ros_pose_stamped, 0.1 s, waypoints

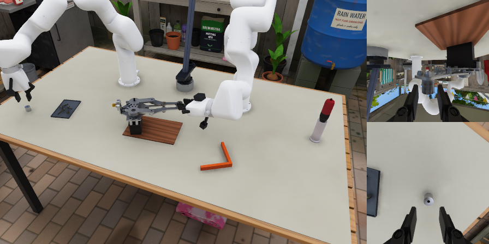R 503 -663 88, 0 0 -100, 50 -86 0, 42. L 345 135 149, -31 -89 -34, 94 -33 0, 35. Camera 1286 499 881, -72 -28 -64, -37 93 0
right_pose: {position: {x: 0.5034, y: -0.6629, z: 0.0881}, orientation: {x: -0.966, y: -0.260, z: 0.002, w: 0.000}}
right_gripper: {position: 0.0420}
left_pose: {position: {x: 0.3449, y: 0.1349, z: 0.1490}, orientation: {x: 0.668, y: 0.472, z: -0.470, w: 0.333}}
left_gripper: {position: 0.0351}

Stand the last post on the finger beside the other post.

right_pose: {position: {x: 0.5033, y: -0.6632, z: 0.0880}, orientation: {x: -0.966, y: -0.260, z: 0.002, w: 0.000}}
left_pose: {position: {x: 0.3561, y: 0.1608, z: 0.1590}, orientation: {x: 0.671, y: 0.473, z: -0.465, w: 0.331}}
